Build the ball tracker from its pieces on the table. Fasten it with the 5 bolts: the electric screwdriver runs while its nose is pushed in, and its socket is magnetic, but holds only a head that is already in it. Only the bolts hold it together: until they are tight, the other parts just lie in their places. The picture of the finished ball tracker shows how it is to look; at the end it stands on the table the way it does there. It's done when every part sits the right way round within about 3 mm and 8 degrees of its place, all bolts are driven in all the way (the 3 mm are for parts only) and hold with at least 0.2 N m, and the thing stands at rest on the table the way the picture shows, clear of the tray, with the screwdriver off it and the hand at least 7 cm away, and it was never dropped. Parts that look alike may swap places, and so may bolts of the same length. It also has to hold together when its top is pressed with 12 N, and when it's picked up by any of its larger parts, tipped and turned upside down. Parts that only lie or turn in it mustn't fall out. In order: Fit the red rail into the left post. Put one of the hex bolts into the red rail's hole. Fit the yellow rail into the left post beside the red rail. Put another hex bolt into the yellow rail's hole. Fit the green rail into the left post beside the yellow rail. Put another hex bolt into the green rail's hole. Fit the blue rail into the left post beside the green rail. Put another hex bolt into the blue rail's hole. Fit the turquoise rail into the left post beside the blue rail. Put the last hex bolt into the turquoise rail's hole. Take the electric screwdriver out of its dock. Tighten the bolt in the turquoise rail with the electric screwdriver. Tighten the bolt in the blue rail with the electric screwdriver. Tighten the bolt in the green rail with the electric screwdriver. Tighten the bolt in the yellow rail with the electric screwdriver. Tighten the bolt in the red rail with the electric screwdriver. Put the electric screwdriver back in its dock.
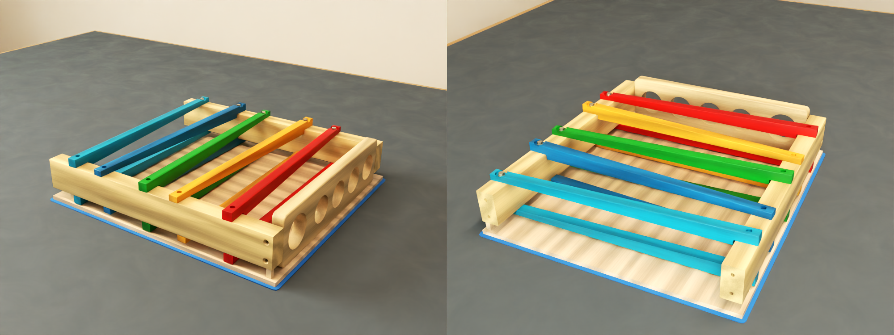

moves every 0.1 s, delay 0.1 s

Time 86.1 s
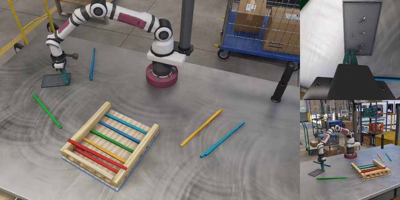C547 R386745511499600499501501600002

R513502500
R518501501
R521501501
R521500500
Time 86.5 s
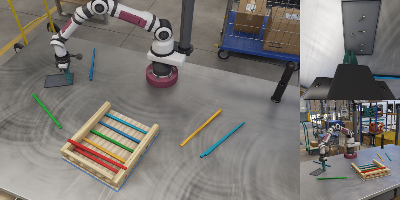C547 R391746511498600499501501600002

R518498500500500499505
R512494500
R506490500500500499507
R503486499
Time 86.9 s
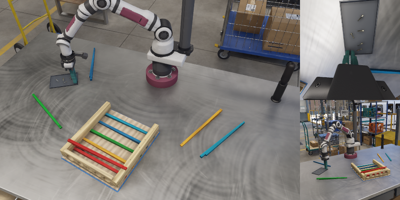C547 R397744511498600499501501600009

R501484500
R501486500
R501489500
hold
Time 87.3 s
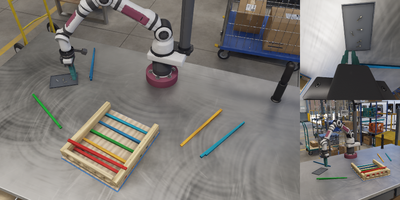C547 R397738511498600499501501600010

R500498500500500500505
hold
hold
R500500500500500500497
